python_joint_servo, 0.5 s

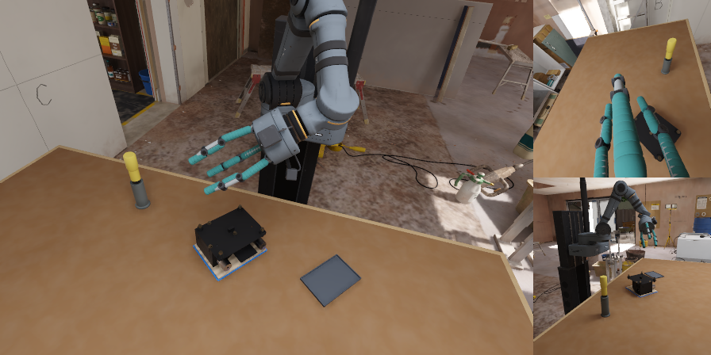R joints 8 -40 19 125 -88 82 97, 568 -95 323, 36 -78 -52, -77 -56 31, 64. Torso joints 770. Base. Camera 998 124 704, -76 -16 -63, -26 96 8
arm.servo_j([0.137, -0.697, 0.339, 2.183, -1.542, 1.427, 1.694])
arm.gripper.move(0.064)
torso.move(0.770)
base.move(0.000, 0.000, 0.000)

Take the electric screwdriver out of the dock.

arm.servo_j([0.387, -0.528, 0.216, 2.014, -1.214, 1.072, 1.341])
